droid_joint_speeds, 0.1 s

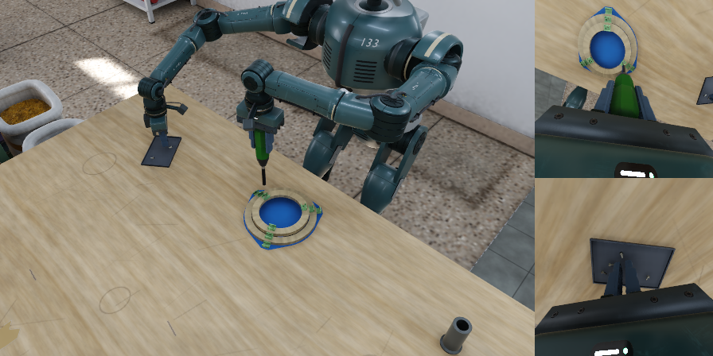R joints 74 59 -90 73 -94 75 -131, 503 -434 796, 0 0 -100, 56 83 0, 7. L joints 98 11 -88 86 -82 95 -90, 451 -15 994, 0 0 -100, 26 -97 0, 33. Torso joints 355. Base. Camera 1043 619 1759, -48 -51 -72, -70 71 -3

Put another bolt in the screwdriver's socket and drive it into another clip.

[-0.04, 0.01, -0.01, 0.05, -0.02, -0.05, -0.13, 0.92, 0.00, 0.00, 0.00, 0.00, 0.00, 0.00, 0.00, 1.00, 0.000, 0.000, 0.000, 0.00]
